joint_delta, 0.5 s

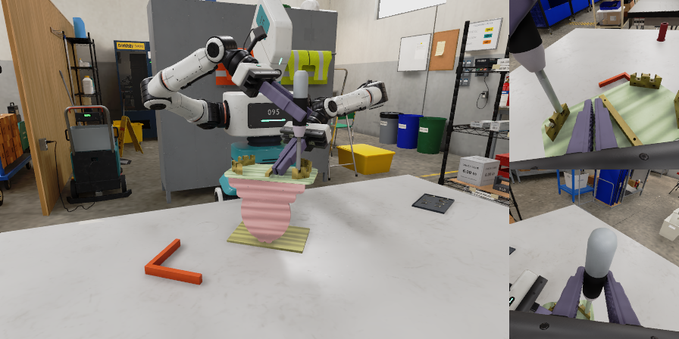R joints 112 40 -87 77 -71 55 -6, 659 -115 334, 58 59 -56, 71 -71 -1, 32. L joints 107 14 -104 83 -96 24 26, 610 -150 195, 50 -71 -49, -82 -57 0, 5. Torso joints 207. Base. Camera 1328 -427 409, -92 27 -27, 29 96 0

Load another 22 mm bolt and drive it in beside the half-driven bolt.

R503495501492502506500468 L498498499499504503497503 B500500500
